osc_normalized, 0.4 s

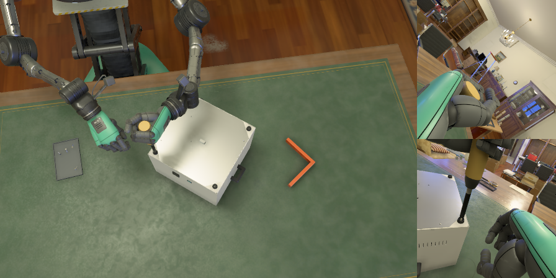R 656 113 218, 10 36 -93, 94 26 20, 2, tips 17 34 107, 18 60 108, 6 43 74, -10 40 66, -21 38 59. L 693 135 399, -1 -99 12, -100 0 -10, 0, tips 36 -63 103, 20 -36 70, 6 -34 69, -9 -33 63, -22 -32 60. Base. Camera 1095 311 1296, -36 5 -93, 14 99 0

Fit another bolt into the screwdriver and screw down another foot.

[0.000, 0.000, 0.000, 0.000, 0.000, 0.000, 0.96, 0.000, 0.000, 0.000, 0.000, 0.000, 0.000, 0.000, 0.000, 0.000, 0.000, 0.000, 0.000, 0.000, 0.000, 0.000, -0.002, -0.010, -0.023, 0.000, 0.000, 0.000, 1.00, 0.000, 0.000, 0.000, 0.000, 0.000, 0.000, 0.000, 0.000, 0.000, 0.000, 0.000, 0.000, 0.000, 0.000, 0.000, 0.000, 0.000, 0.000]
